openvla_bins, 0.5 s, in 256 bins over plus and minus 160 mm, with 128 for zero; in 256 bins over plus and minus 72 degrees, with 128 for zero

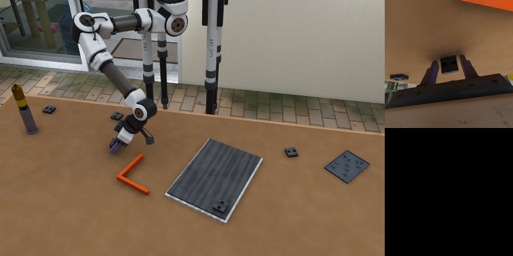R -289 65 1302, -57 57 59, -17 63 -76, 52. Base. Camera 1671, 1 -77 -64

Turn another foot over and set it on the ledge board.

128 128 128 128 128 128 28 128 128 128
